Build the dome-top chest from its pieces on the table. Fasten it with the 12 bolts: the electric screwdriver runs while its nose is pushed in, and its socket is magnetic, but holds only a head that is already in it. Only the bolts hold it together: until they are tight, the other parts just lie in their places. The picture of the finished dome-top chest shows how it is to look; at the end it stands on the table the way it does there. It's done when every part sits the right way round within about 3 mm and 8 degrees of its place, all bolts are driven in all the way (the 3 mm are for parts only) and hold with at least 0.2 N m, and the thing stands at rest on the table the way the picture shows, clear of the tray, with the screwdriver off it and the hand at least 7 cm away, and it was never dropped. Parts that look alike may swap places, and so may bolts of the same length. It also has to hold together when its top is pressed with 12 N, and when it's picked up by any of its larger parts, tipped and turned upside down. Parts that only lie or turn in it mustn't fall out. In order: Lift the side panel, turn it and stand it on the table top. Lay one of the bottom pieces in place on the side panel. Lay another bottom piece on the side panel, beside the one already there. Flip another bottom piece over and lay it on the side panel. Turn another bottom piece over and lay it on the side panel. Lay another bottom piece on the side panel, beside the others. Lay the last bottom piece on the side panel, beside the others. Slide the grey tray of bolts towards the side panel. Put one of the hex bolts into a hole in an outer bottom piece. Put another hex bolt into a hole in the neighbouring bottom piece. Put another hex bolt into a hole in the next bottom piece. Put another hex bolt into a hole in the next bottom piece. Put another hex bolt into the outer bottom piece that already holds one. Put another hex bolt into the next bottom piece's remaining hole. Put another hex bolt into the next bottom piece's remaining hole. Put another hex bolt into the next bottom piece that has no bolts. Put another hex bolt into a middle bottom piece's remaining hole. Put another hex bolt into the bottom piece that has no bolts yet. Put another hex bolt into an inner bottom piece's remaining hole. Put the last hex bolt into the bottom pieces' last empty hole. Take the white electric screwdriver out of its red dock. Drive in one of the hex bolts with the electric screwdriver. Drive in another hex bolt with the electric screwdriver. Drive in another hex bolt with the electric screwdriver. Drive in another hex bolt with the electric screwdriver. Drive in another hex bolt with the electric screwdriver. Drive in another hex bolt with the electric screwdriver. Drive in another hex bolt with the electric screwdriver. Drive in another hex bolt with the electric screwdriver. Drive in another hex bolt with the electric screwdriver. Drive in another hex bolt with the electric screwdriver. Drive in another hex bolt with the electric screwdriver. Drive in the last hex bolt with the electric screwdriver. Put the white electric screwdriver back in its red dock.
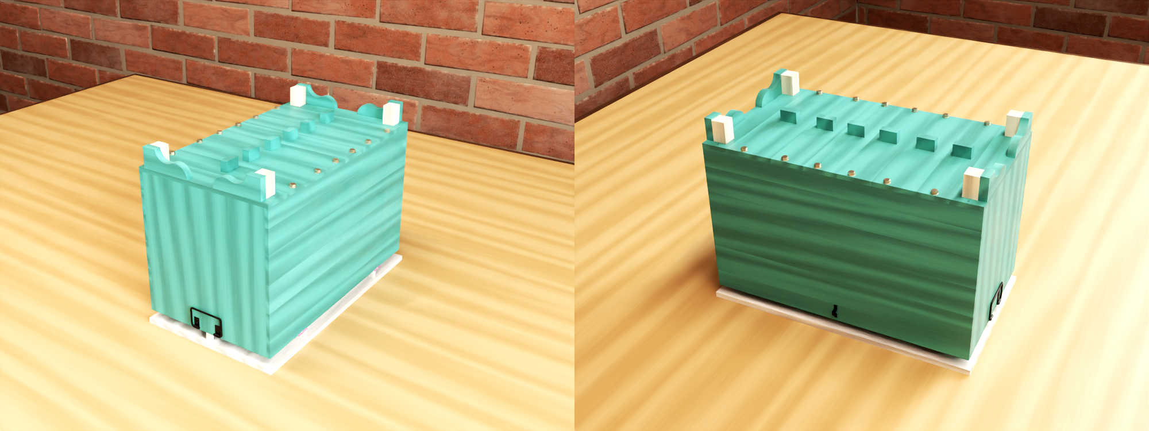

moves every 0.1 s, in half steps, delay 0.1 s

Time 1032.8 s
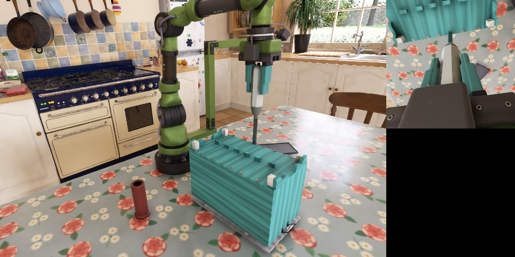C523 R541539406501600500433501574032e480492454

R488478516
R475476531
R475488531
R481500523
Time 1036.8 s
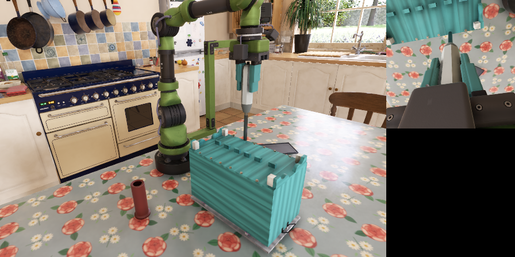C523 R535539412500600500433501574032e476492462

R500508500
hold
hold
hold
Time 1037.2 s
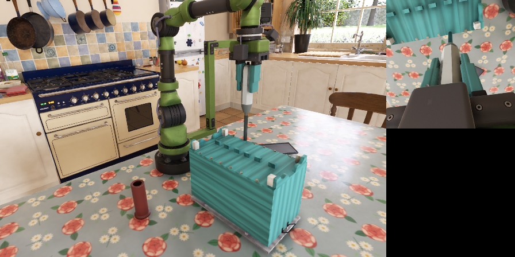C523 R535539412500600500433501574032e476492462

hold
hold
hold
hold
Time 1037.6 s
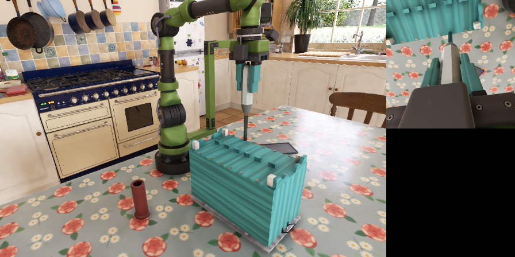C523 R535539412500600500433501574032e476492462

hold
hold
hold
hold
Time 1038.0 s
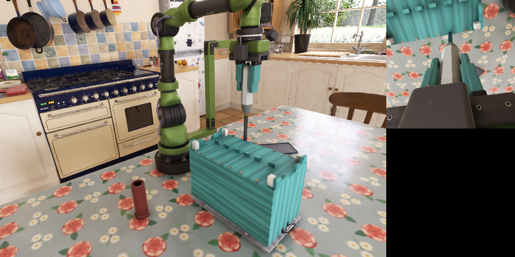C523 R535539412500600500433501574032e476492462

hold
hold
hold
hold
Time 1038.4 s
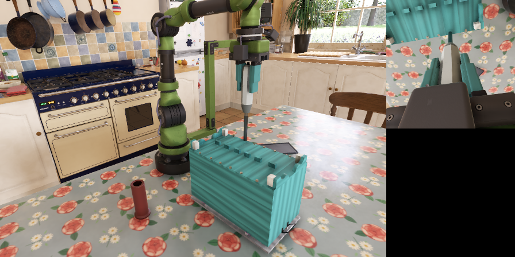C523 R535539412500600500433501574032e476492462

hold
hold
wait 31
R500498500
R499482502
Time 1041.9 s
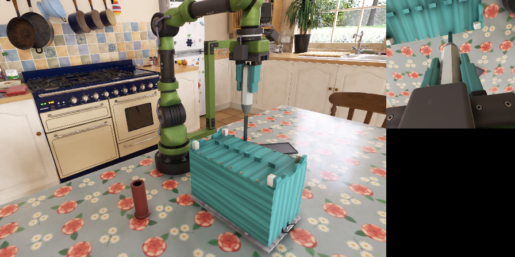C523 R535539412501600500433501574032e476492462

R490476510e500502517
R475474531
R466484540
R471496536
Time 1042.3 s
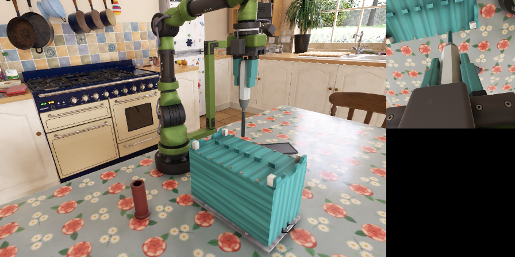C523 R533536415501600500433501574032e475493466

R481504523
R490506510
R498506503
R500504500
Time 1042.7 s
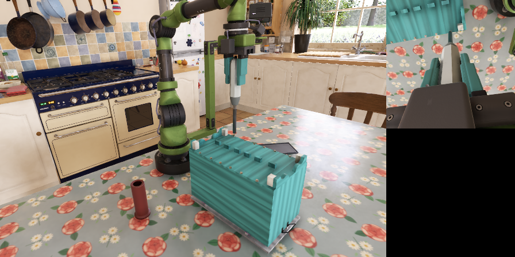C523 R528536420501600500433501574032e472494473

R501504498
R501504498
R500506500
R500508500
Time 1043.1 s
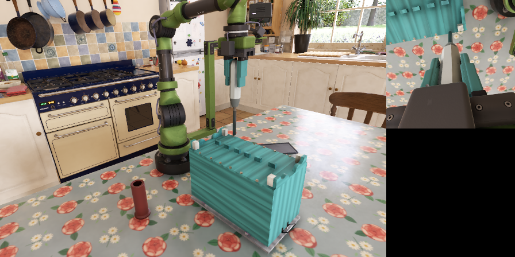C523 R528537420501600500433500574032e472494473

R500510500
R500510500
R500510500
R500510500
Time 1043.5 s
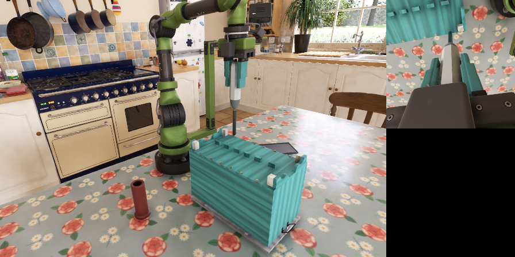C523 R528538420500600500433500574032e472494473

hold
hold
hold
R500506500
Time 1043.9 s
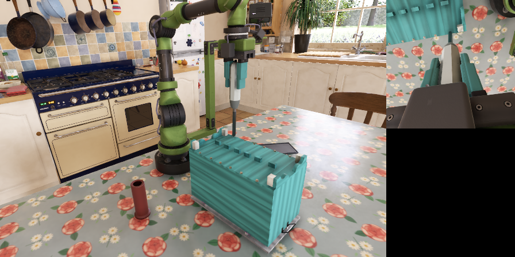C523 R528538420500600500433500574032e472494473

hold
hold
R500506500
hold
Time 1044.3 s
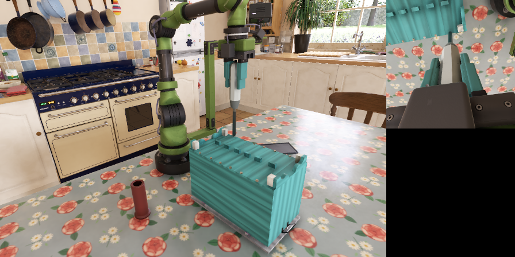C523 R528539420500600500433500574032e472494473

R500508500
hold
hold
hold
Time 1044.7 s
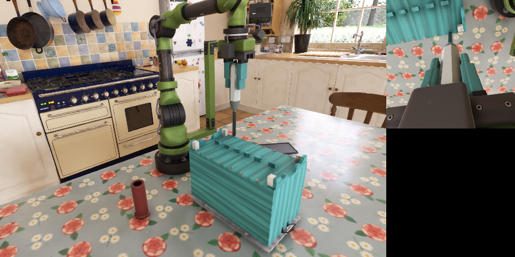C523 R528539420500600500433500574032e472494473

hold
R500508500
hold
hold
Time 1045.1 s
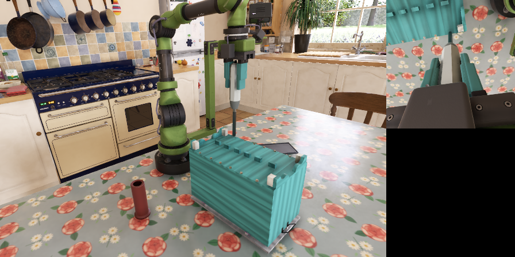C523 R528539420500600500433500574032e472494473

hold
hold
hold
hold
